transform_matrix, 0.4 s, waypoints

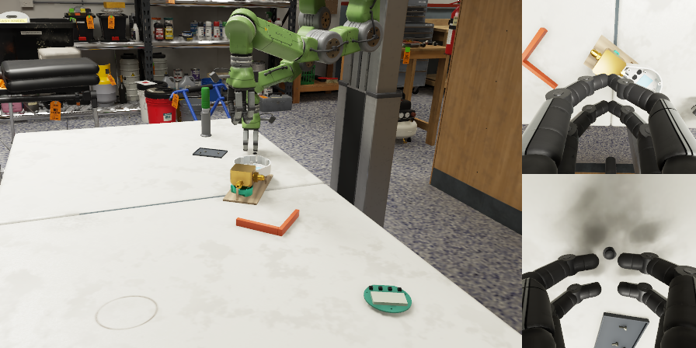R 349 -42 774, -1 0 -100, 36 93 -1, 18, tips 18 -17 130, 18 17 130, -18 17 131, -18 -17 131. L 515 316 1000, 0 0 -100, 1 -100 0, 0, tips 18 4 146, 18 -7 147, -18 -6 147, -18 5 147. Base. Camera 949 1574 1355, -35 -86 -37, -93 36 3
right matrix: -0.933 0.360 -0.007 0.349 0.360 0.933 -0.003 -0.042 0.005 -0.006 -1.000 0.774; gripper: 0.018; thumb: 0.018 -0.017 0.130; index: 0.018 0.017 0.130; middle: -0.018 0.017 0.131; ring: -0.018 -0.017 0.131
left matrix: 1.000 0.009 0.000 0.515 0.009 -1.000 0.000 0.316 0.000 0.000 -1.000 1.000; gripper: 0.000; thumb: 0.018 0.004 0.146; index: 0.018 -0.007 0.147; middle: -0.018 -0.006 0.147; ring: -0.018 0.005 0.147
base: 0.000 0.000 0.000

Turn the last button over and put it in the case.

right matrix: -0.933 0.360 -0.006 0.351 0.360 0.933 -0.003 -0.042 0.005 -0.005 -1.000 0.756
left matrix: 1.000 0.009 -0.001 0.515 0.009 -1.000 0.000 0.316 -0.001 0.000 -1.000 1.000; gripper: 0.001; thumb: 0.018 -0.006 0.142; index: 0.018 0.008 0.140; middle: -0.018 0.010 0.139; ring: -0.018 -0.011 0.139
